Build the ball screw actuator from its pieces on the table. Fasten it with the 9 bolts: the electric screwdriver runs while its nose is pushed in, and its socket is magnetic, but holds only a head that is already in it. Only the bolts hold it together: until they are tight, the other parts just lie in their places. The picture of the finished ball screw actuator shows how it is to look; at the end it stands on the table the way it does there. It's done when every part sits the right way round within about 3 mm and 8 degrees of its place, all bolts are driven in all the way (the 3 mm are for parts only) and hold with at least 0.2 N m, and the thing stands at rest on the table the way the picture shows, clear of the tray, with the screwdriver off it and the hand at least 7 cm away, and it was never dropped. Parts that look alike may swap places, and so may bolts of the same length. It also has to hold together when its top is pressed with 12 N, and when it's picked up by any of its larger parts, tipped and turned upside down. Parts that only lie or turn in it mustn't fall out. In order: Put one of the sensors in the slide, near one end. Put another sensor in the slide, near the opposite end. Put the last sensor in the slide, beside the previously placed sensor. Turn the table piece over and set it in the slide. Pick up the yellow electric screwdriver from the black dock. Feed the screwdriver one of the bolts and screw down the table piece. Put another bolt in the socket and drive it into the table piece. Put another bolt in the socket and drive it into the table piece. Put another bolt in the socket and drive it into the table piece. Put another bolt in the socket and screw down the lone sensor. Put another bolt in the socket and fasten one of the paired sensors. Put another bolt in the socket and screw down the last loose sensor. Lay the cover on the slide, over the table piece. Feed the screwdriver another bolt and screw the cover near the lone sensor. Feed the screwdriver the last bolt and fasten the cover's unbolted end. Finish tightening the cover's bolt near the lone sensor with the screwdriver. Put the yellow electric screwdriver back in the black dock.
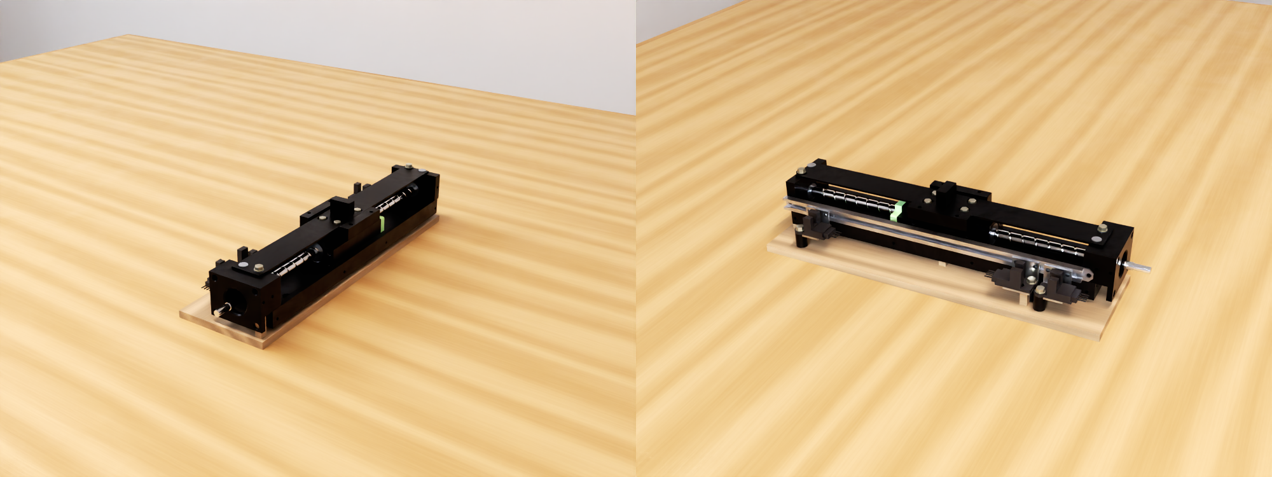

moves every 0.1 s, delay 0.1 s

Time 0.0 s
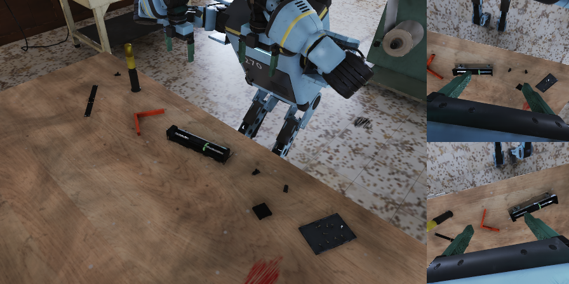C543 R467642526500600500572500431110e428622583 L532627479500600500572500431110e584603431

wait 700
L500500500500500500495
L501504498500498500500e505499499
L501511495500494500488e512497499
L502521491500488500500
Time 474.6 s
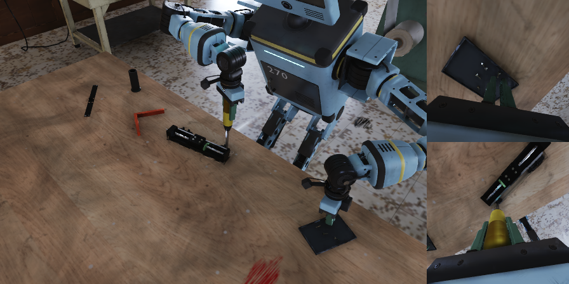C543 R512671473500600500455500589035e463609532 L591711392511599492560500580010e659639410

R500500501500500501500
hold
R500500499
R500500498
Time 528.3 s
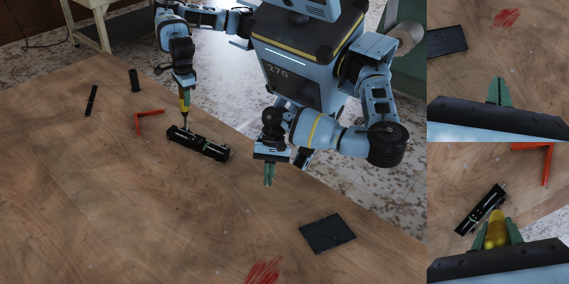C543 R472672495500600500456500590035e450618569 L541695415488582444402500521002e611638403

R500504500 L475497515486534508500
L475498516487533510500e512499498
R500504500 L475499518488533512500
L474499519490533513500
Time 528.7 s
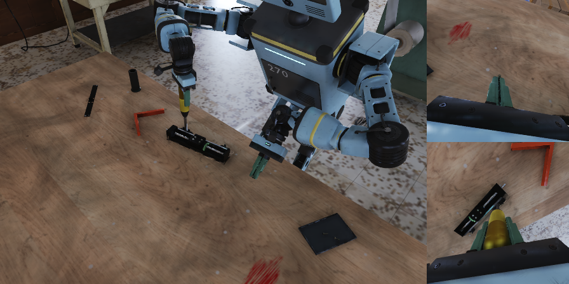C543 R472673495500600500456500590035e450618569 L529694422449565443425500567002e612638403

R500504499 L474501521492534514500
L474500522494533516500
R500504499 L477500522496532516500
R499504499 L482501518497527513500
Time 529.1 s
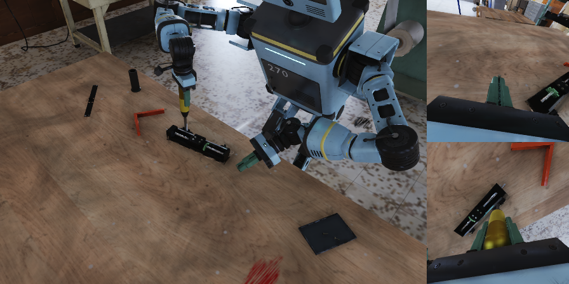C543 R472673495500600500456500590035e450618569 L518693432415544471467500595002e621642403

L488501511499519510500
L493501505500510505500
Le501500499
hold
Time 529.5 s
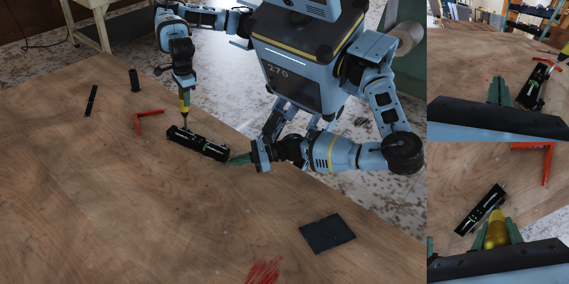C543 R471673495500600500456500590035e450618569 L512693438405530497497501600002e626647404

L500500499501500500500
hold
hold
hold
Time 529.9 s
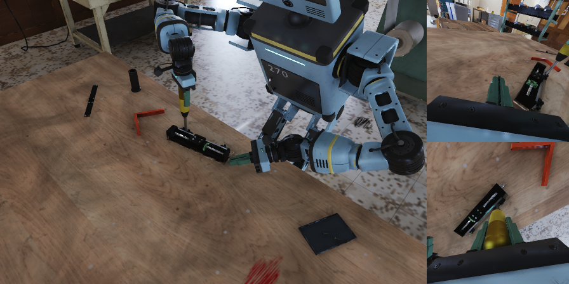C543 R471673495500600500456500590035e450618569 L512693438405530498498500600002e626646403

hold
hold
R500502500
hold
